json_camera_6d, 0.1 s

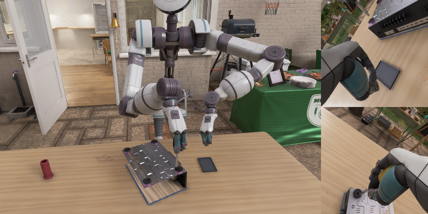R 75 164 908, 2 88 47, 13 46 -88, 24, tips 21 34 153, 34 77 154, 8 80 154. L 269 208 1175, 20 93 30, 38 -36 85, 0, tips 25 -51 133, 28 -66 134, 8 -55 84. Base. Camera 782, -1 -91 -42
{"right": {"position": [0.075, 0.164, 0.908], "rotation": [0.991, -0.077, 0.105, 0.129, 0.463, -0.877], "gripper": 0.024, "thumb": [0.021, 0.034, 0.153], "index": [0.034, 0.077, 0.154], "middle": [0.008, 0.080, 0.154]}, "left": {"position": [0.269, 0.208, 1.175], "rotation": [-0.902, 0.056, 0.428, 0.383, -0.357, 0.852], "gripper": 0.000, "thumb": [0.025, -0.051, 0.133], "index": [0.028, -0.066, 0.134], "middle": [0.008, -0.055, 0.084]}, "base": [0.000, 0.000, 0.000]}

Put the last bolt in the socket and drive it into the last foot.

{"right": {"position": [0.075, 0.163, 0.908], "rotation": [0.992, -0.076, 0.105, 0.128, 0.463, -0.877], "gripper": 0.009, "thumb": [0.024, 0.067, 0.140], "index": [0.031, 0.064, 0.150], "middle": [0.008, 0.064, 0.147]}, "left": {"position": [0.269, 0.204, 1.180], "rotation": [-0.886, 0.134, 0.443, 0.377, -0.347, 0.859], "gripper": 0.000, "thumb": [0.025, -0.052, 0.132], "index": [0.028, -0.065, 0.134], "middle": [0.008, -0.055, 0.084]}, "base": [0.000, 0.000, 0.000]}
